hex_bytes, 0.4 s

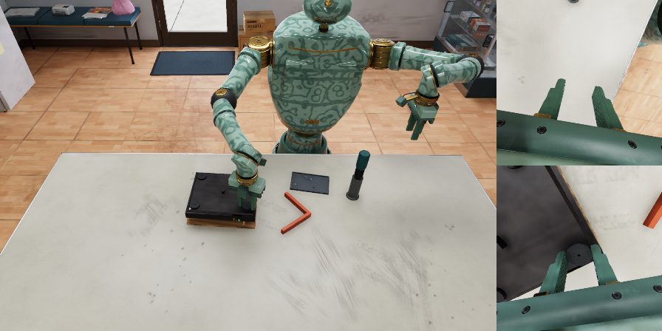R -5 902 787, 0 100 0, 93 0 -36, 35. L 556 729 958, 0 100 0, 2 0 100, 40. Base. Camera 991, 0 68 74, 100 0 0

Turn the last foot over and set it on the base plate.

7E97FC836800800800BCB800800800800800800A25800800800
